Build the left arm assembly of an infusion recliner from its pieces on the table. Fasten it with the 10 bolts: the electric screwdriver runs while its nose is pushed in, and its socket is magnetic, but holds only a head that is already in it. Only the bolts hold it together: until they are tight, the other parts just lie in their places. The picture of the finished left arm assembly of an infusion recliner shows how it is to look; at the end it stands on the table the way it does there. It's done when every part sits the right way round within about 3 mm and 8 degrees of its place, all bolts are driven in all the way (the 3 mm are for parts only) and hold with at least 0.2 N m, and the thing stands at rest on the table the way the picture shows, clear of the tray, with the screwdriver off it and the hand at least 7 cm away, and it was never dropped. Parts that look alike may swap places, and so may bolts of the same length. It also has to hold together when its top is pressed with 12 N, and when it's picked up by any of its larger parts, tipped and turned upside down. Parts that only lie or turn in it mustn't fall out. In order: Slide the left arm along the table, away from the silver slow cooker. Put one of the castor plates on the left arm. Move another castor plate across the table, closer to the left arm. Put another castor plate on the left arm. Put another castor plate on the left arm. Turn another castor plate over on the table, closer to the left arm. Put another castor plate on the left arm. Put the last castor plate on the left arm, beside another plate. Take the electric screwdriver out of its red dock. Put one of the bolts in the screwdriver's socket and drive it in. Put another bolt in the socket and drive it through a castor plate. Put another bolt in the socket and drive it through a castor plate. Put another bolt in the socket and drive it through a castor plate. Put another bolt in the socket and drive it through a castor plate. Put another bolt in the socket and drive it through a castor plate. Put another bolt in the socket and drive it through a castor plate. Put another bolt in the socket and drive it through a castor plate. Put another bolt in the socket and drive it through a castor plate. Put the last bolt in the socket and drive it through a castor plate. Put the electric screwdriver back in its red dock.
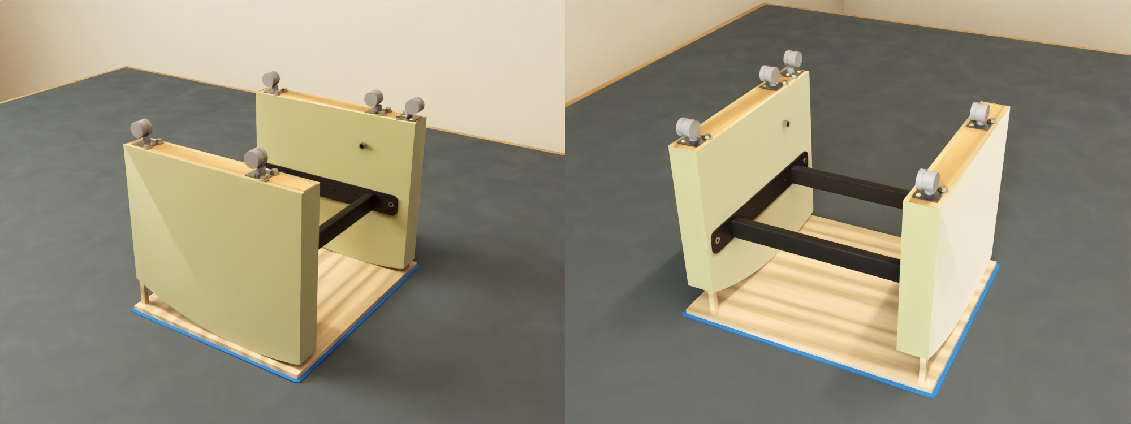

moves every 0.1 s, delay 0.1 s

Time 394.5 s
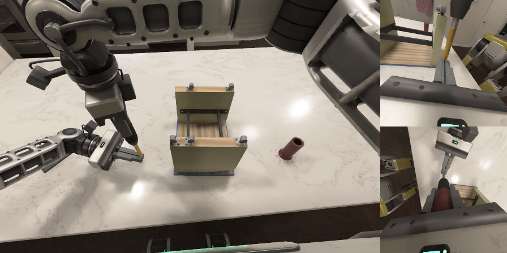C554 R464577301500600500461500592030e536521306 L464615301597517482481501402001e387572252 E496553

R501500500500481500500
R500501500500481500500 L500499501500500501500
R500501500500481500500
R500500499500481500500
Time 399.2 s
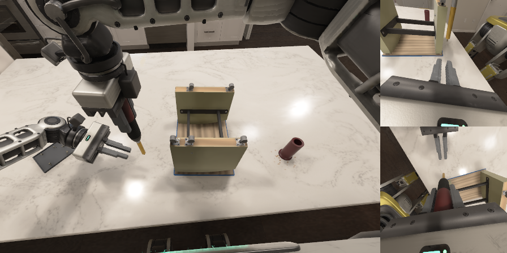C554 R468571301499600500507500600030e540515306 L451616305591537482476511403011e383565252 E496553

R524461499 L454512519521511519505
R524461499 L452512520521513520500
R523465500 L451512520520515521500
R523470500 L451512519518516521500
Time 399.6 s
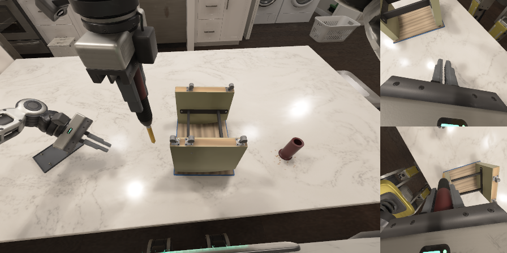C554 R478554301499600500507500600030e550507305 L431621313573566485455531416006e381560254 E496553

R523482500 L452512519517516521500
R523496500 L452511519516518521500e501490509
R521509500 L451511519514519521500
R515519500 L451510520512519522500
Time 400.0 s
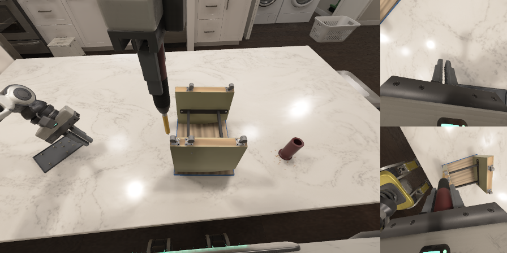C554 R488547301499600500507500600030e560505304 L409626322545589491426532441006e381556258 E496553

R508521500 L453510520510519522500
R504517500 L456510519508519521500
R501511500 L464512514506515517500
R500506500 L475513510504511512500
